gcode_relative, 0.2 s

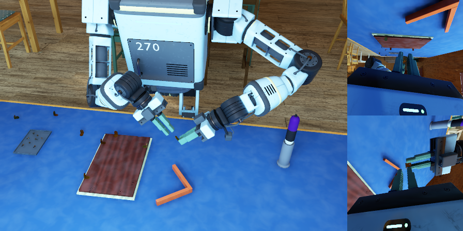R 413 84 170, 13 67 -73, -12 74 66, 13. L 419 137 139, 11 -78 -62, 98 0 18, 13. Base. Camera 1293 247 878, -80 -13 -59, -16 99 0

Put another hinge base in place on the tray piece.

T1 G91 G1 X0.8 Y3.8 Z-3.1 A0.3 B-0.2 C-0.3 S12.7
T2 G91 G1 X0.0 Y0.0 Z0.0 A0.0 B0.0 C0.0 S0.0
